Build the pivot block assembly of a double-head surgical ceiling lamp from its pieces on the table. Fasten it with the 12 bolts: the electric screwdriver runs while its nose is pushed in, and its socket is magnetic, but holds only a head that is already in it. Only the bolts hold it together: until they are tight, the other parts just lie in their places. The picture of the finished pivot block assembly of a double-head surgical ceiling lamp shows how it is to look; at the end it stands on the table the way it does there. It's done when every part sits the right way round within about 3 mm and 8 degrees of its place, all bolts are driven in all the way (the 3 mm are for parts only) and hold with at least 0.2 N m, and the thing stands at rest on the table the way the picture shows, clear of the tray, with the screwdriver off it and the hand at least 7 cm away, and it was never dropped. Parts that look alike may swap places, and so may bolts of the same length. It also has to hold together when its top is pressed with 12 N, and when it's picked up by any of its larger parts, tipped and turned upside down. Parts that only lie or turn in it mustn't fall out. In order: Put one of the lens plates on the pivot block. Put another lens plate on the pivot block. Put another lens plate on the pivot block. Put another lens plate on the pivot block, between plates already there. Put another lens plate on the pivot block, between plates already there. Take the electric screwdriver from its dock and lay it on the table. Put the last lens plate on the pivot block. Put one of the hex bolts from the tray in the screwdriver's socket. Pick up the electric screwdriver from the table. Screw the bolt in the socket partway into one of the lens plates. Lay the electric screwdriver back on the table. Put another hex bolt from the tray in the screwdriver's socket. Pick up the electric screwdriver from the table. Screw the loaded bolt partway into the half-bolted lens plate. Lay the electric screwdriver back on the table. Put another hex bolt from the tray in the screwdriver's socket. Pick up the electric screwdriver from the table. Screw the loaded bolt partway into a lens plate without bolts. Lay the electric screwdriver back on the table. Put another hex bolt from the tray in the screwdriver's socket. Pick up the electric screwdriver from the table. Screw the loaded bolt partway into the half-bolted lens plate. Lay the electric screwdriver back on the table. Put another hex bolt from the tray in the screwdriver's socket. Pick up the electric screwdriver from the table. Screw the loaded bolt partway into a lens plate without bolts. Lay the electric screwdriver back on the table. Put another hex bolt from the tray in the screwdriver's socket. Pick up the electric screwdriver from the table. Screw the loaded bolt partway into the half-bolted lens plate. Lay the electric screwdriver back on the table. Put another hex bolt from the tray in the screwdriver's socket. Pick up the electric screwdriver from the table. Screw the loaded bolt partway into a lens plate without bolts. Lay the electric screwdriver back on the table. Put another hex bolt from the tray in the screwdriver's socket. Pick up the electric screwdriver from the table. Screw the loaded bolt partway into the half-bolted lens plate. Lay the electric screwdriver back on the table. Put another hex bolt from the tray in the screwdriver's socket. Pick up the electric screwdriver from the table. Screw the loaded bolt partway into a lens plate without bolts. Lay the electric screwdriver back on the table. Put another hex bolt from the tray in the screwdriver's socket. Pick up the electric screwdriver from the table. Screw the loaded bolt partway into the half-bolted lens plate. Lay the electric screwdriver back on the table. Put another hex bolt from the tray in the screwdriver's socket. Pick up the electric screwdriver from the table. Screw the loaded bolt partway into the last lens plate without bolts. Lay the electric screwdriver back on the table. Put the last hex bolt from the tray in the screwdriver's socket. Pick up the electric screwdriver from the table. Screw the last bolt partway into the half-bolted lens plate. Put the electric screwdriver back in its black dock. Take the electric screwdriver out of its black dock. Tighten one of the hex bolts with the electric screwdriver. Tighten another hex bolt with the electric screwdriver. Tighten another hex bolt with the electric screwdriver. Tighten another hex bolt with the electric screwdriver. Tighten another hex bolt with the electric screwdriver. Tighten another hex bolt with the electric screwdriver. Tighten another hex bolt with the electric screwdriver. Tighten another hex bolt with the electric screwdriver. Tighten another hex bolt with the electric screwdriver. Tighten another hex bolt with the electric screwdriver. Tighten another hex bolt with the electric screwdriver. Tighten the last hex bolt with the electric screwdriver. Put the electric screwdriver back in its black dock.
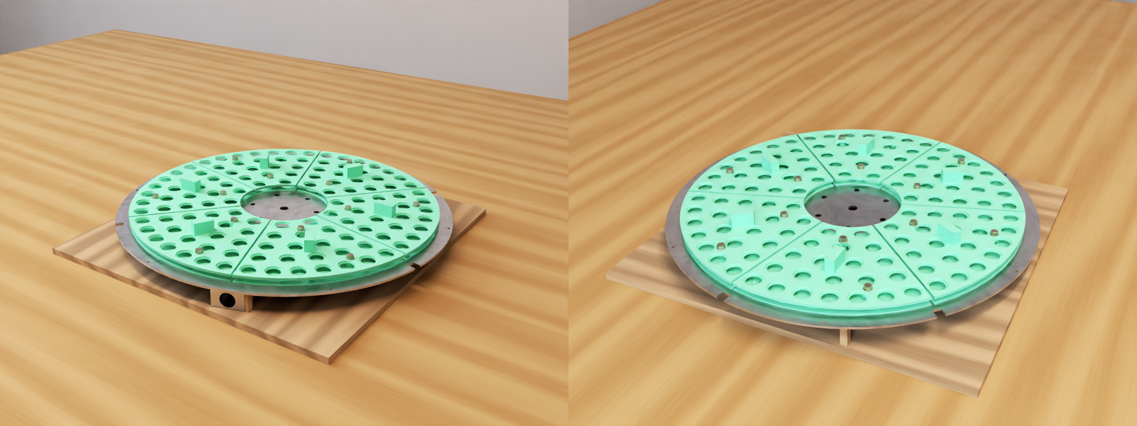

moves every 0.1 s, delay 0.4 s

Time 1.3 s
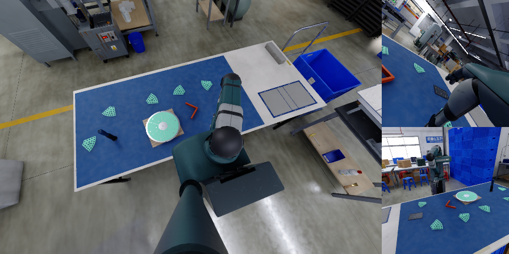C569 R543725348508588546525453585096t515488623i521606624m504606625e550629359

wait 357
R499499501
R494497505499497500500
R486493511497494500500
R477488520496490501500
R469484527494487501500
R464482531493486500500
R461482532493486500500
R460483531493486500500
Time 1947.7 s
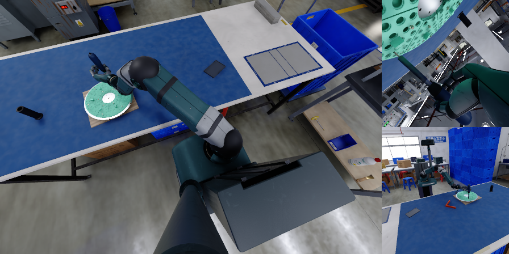C569 R370639400469496595405500469023t516529623i521567625m505567624e466575323

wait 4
R501500500
R501501500
hold
R500500500
hold
hold
hold
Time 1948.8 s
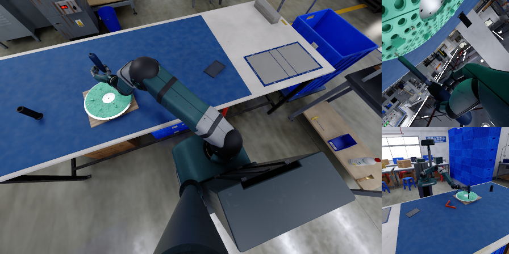C569 R370639400469496595405500469023t516529623i521567625m505567624e466575323

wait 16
R500499500
hold
Rm499492497
hold
R500499500
hold
hold
hold
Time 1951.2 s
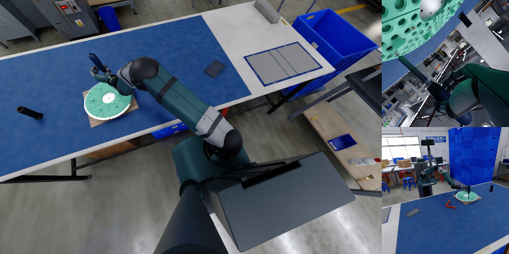C569 R370640400469496595405500469023t516529623i521567625m504567624e466575323

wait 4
R500501500
R500504500
R500506500e501508499
hold
R501501499m501492497
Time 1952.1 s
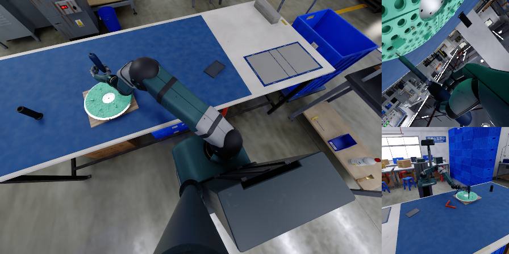C569 R370640400469496595405500469023t516529623i521567625m504567624e466575323

hold
hold
hold
hold
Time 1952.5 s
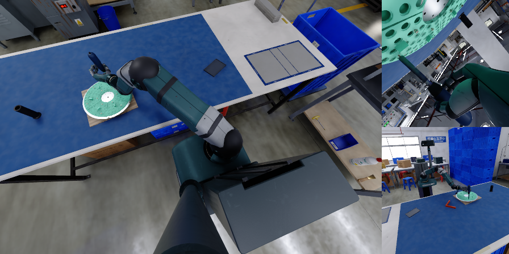C569 R370638400469496595405500469023t516529623i521567625m504567624e466575323

hold
hold
hold
hold
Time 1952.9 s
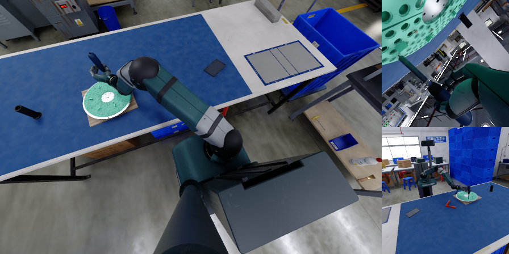C569 R370639400469496595405500469023t516529623i521567625m504567624e466575323

hold
hold
R500498500
R500496500
R500495500
Rt501524491
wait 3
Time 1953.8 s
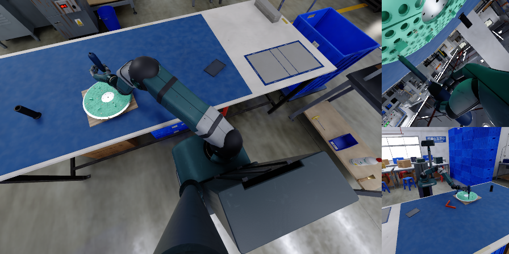C569 R370638400469497595405500469023t516529623i521567625m505567624e466574323

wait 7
R501500500
hold
hold
hold
hold
